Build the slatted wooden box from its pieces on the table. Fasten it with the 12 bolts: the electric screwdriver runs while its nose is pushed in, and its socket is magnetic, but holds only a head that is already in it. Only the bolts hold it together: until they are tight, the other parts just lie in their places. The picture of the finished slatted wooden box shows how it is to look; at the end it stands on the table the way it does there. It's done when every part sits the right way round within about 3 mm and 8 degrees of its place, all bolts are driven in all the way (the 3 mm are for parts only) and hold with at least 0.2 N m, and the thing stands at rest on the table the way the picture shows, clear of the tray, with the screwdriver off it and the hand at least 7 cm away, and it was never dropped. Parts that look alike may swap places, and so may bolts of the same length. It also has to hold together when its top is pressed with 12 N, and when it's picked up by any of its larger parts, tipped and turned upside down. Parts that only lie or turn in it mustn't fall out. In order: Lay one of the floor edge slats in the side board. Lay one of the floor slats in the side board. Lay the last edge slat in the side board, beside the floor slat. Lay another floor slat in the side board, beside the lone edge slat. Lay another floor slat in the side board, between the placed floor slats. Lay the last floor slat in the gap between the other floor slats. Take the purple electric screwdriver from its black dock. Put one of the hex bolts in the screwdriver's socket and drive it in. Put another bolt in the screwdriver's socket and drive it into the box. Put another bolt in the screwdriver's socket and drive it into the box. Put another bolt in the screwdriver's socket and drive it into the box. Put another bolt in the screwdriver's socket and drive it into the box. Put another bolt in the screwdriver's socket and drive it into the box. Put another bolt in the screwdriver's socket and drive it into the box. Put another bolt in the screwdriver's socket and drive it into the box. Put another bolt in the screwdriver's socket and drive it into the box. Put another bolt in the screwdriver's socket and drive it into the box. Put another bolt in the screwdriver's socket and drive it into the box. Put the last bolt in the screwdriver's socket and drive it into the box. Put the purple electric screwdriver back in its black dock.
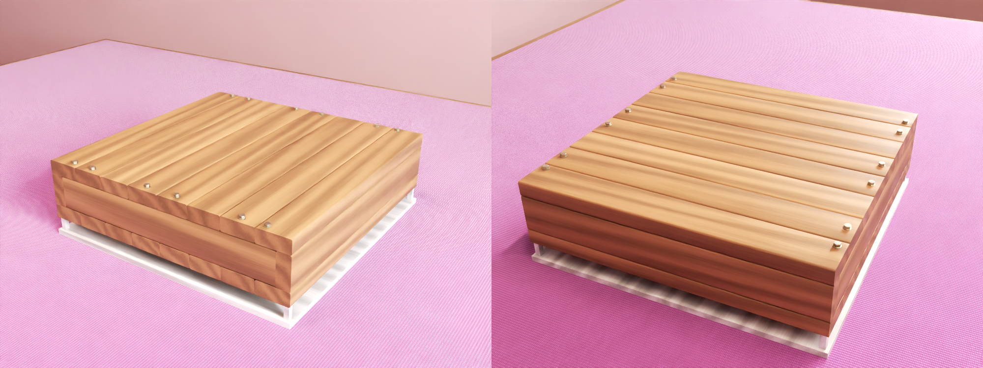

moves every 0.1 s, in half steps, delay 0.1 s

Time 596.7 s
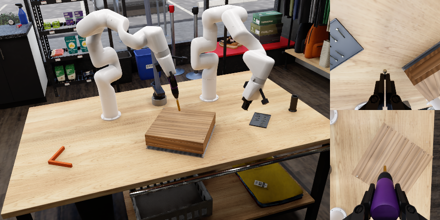C529 R502656603527596505523499403036e402592665 L596701613466594503419473449002e569594693

R533482426501504488500 L440478477473548518500
R527486451502500492500 L439486479473546518500
R518488467501500494500 L440488477470544519500
L437492478469544519500
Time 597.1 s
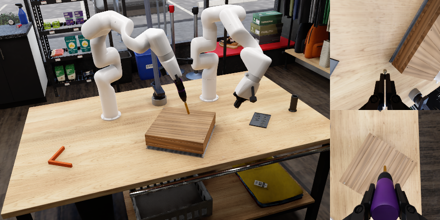C529 R510653588534594506521499402036e411593657 L584695608455589499412455486002e567594694

L441494481467542517500
L439496481465542516500
L439500479463542516500
R500498500 L442502477461542515500
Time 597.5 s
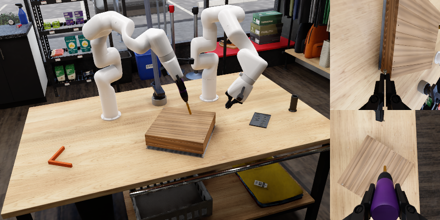C529 R511653586535593506521499402036e412594656 L572694604444583496418446520002e567594693

L446504478462540513500
L444504478460538513500
L441506479458536512500
L444508478457534514500
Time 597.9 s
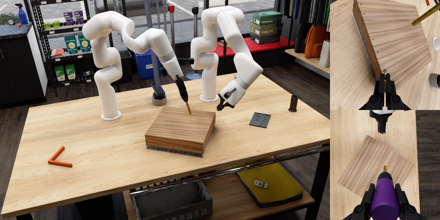C529 R511653586535593506521499402036e412594656 L559694599433574492438451561002e567595690

L444510478457534514500
L444510478456534512500
L440508477452532511500
L440510477452530511500
